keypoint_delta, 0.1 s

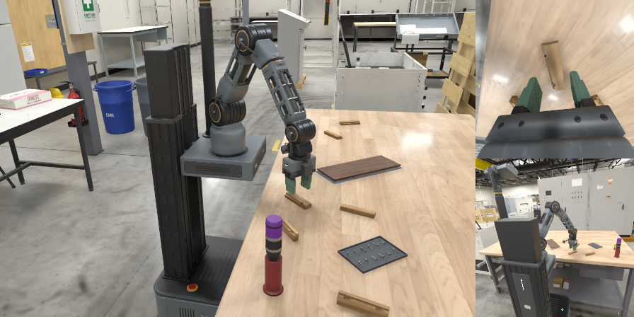R 182 557 1097, 0 100 0, 86 0 51, 51. Base. Camera 616, -1 38 92, 100 3 0

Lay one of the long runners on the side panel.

R500505501 B500500500
